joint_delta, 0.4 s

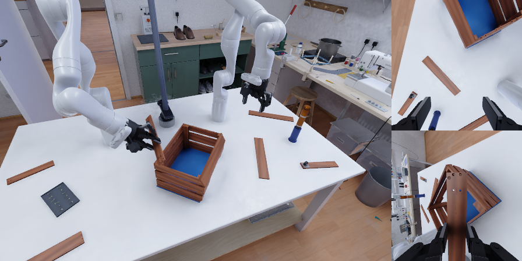R joints -4 17 2 115 -50 64 35, 423 -153 254, 2 69 -73, 0 -73 -69, 31. L joints -2 3 -4 105 0 72 68, 379 320 300, 0 0 -100, -94 -34 0, 85. Camera 1016 -216 807, -71 29 -64, 36 93 3

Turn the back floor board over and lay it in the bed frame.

R505514516513427540271491
